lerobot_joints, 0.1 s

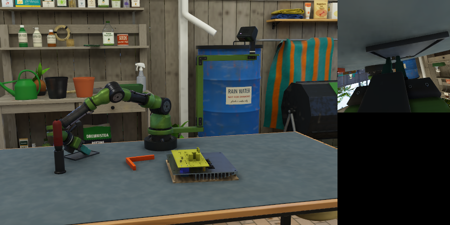R joints 50 68 -36 70 -32 120 -76, 74 -374 21, -52 59 -62, -75 -66 0, 14. Camera 1863 -316 510, -97 19 -17, 19 98 -1
{"j1.pos": 49.7, "j2.pos": 67.6, "j3.pos": -36.3, "j4.pos": 69.7, "j5.pos": -32.3, "j6.pos": 120.0, "j7.pos": -75.8, "grip.pos": 15}

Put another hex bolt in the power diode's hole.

{"j1.pos": 49.7, "j2.pos": 67.6, "j3.pos": -36.3, "j4.pos": 69.7, "j5.pos": -32.3, "j6.pos": 120.0, "j7.pos": -75.8, "grip.pos": 0}
